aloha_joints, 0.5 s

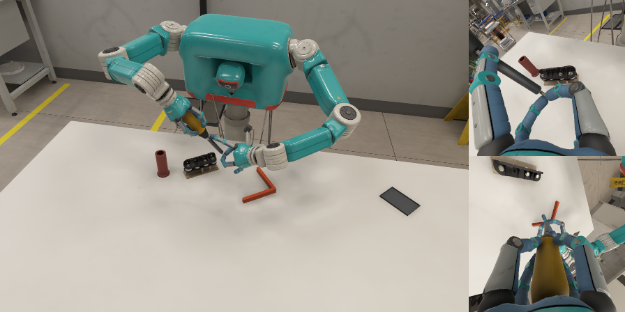R joints 87 34 -59 75 116 -81 -37, 486 -3 1028, -23 55 -80, -2 82 57, 28, tips 0 -19 123, 21 0 122, 0 23 122, -21 0 122. L joints 58 46 -57 84 -46 66 -156, 453 77 907, -30 -85 -43, -95 22 24, 0, tips 0 7 111, 87 0 115, 0 -7 111, -84 0 117. Torso joints 398. Base. Camera 1302 339 1649, -74 -20 -64, -27 96 2
[1.018, 0.799, -0.999, 1.460, -0.803, 1.153, -2.717, 0.00, 0.000, 0.007, 0.111, 0.087, 0.000, 0.115, 0.000, -0.007, 0.111, -0.084, 0.000, 0.117, 1.520, 0.599, -1.030, 1.307, 2.028, -1.411, -0.641, 0.22, 0.000, -0.019, 0.123, 0.021, 0.000, 0.122, 0.000, 0.023, 0.122, -0.021, 0.000, 0.122, 0.398, 0.000, 0.000, 0.000]

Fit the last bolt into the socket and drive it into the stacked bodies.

[1.019, 0.799, -1.001, 1.460, -0.804, 1.153, -2.712, 0.00, 0.000, 0.004, 0.109, 0.084, 0.000, 0.117, 0.000, -0.002, 0.108, -0.084, 0.000, 0.117, 1.521, 0.600, -1.028, 1.307, 2.031, -1.412, -0.641, 0.11, 0.001, 0.005, 0.108, -0.014, -0.004, 0.097, 0.003, -0.011, 0.100, 0.012, -0.004, 0.099, 0.398, 0.000, 0.000, 0.000]
